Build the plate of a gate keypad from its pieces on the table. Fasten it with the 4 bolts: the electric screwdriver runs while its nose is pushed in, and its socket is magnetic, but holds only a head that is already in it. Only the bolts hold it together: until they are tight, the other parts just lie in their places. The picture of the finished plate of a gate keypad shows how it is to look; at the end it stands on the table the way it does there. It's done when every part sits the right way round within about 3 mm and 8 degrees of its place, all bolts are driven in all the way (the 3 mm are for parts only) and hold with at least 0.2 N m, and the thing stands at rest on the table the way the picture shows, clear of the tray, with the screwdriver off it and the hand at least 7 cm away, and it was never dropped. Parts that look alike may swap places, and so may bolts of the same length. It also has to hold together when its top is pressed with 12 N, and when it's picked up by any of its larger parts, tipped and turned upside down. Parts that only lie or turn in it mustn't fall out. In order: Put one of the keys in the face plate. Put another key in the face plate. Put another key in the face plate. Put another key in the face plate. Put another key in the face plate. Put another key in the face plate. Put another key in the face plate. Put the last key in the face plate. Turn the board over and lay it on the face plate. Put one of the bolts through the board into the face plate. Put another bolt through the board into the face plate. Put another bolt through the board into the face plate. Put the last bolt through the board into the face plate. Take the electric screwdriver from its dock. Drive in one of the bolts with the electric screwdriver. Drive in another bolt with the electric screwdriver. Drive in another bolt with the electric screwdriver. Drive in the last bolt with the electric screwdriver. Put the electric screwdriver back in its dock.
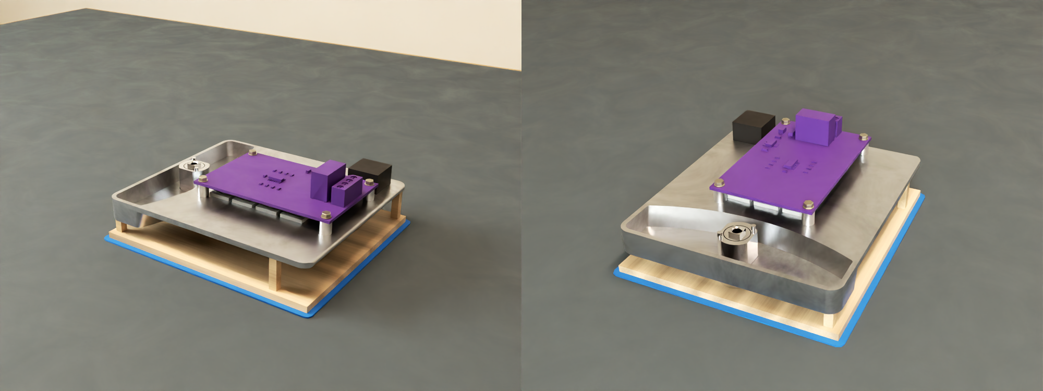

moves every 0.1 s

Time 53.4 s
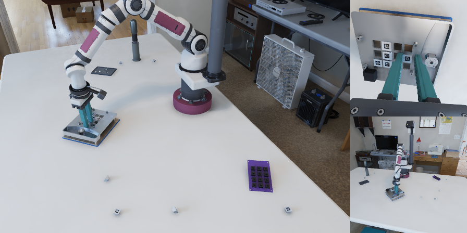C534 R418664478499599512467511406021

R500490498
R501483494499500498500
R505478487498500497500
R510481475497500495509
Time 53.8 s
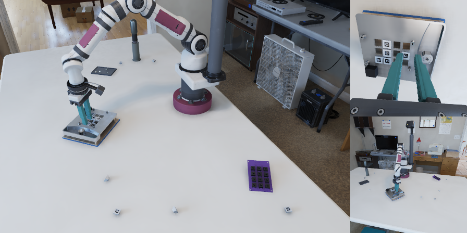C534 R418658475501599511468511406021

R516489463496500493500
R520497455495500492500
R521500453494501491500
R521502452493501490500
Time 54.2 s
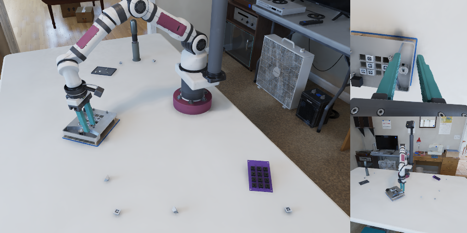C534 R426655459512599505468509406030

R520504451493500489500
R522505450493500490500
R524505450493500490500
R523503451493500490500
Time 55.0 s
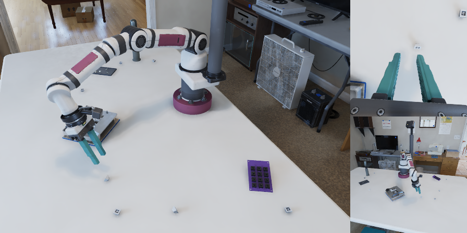C534 R443657421536593491469502405030

R507510480497500497500
R503509489
R501505495
hold
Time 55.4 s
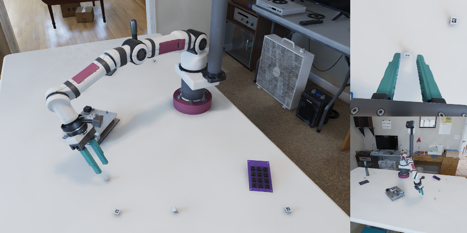C534 R445660416538592489469501405030

hold
hold
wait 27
R500506500
R499514501
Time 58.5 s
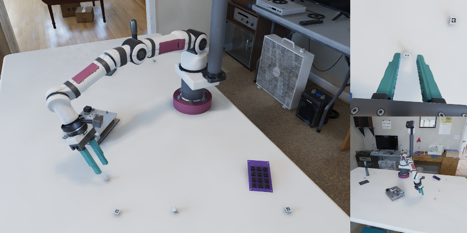C534 R445661416538592488469501405030

R499521502
R499524501
R500521500
R500516500
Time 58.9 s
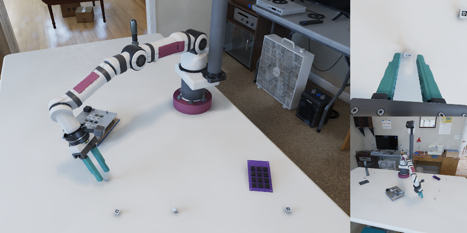C534 R445669416538592489469501405030

R500509500
hold
hold
R500499500500501500480
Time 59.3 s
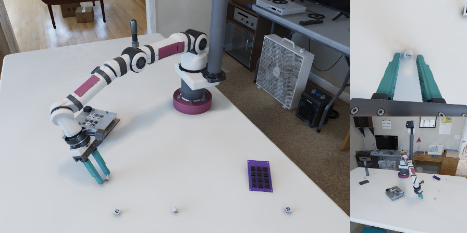C534 R445672416538592488469501405030

hold
R500500500500500500500
hold
hold
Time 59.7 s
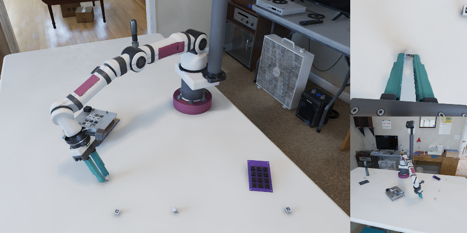C534 R445672416538592488469501405016

hold
R500500500500500500493
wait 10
R500497500
R500489502500500501500
R498481506501500503500
R496475512502500507500
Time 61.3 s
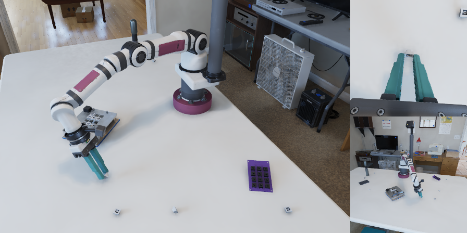C534 R444668417536592488468500405016

R494474520503501511500
R491479530504501515500
R486485539505501518500
R482490545507501521500
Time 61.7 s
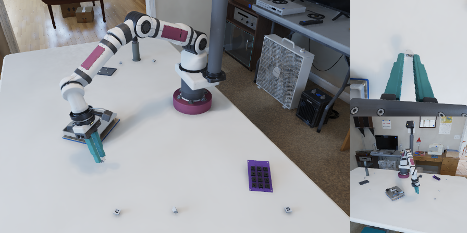C534 R440659428517598491467497406016

R481493549508502523500
R482494549508502525500
R484494546507502524500
R486494540507501521500
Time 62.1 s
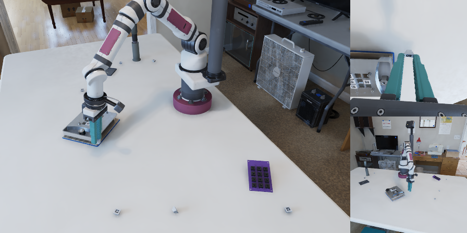C534 R433657447484599499466494406016

R487494536506501519500
R488494532505501517500
R489494529505502515500
R489495527505502514500
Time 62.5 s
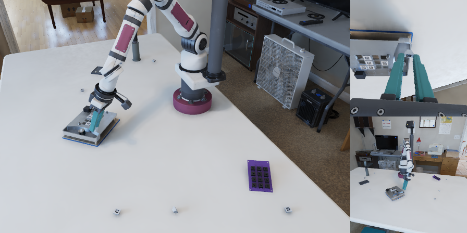C534 R428654461462592506466492406016

R489496527504501513500
R489497528503501513500
R489501527503501512500
R490507525503501511500
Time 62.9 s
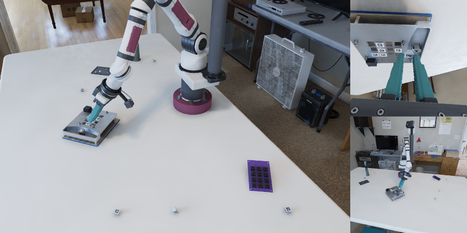C534 R423653472446584510467490406016

R493512520503501509500
R496515512502501507500
R498513505501500504500
R499507501
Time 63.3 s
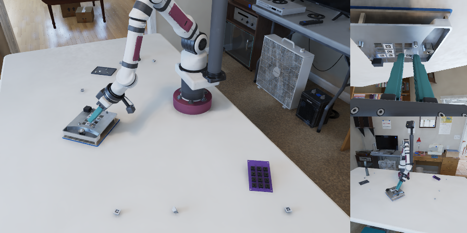C534 R421658478439578513467489406016

R500502500
hold
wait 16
R500501500
R499505500499500498500
